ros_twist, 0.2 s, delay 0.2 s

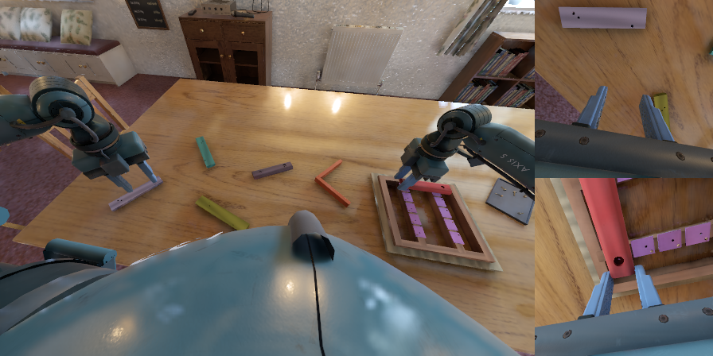R 485 -327 57, 0 1 -100, -100 1 0, 31. L 301 369 132, 0 0 -100, 66 -75 0, 46. Base. Camera 102 13 489, 59 11 -80, 18 -98 0

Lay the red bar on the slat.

right_twist: {linear: {x: 0.000, y: -0.002, z: -0.016}, angular: {x: 0.00, y: 0.00, z: 0.00}}
right_gripper: {position: 0.000}
left_twist: {linear: {x: 0.000, y: 0.000, z: 0.000}, angular: {x: 0.00, y: 0.00, z: 0.00}}
left_gripper: {position: 0.046}
cmd_vel: {linear: {x: 0.000, y: 0.000}, angular: {z: 0.00}}
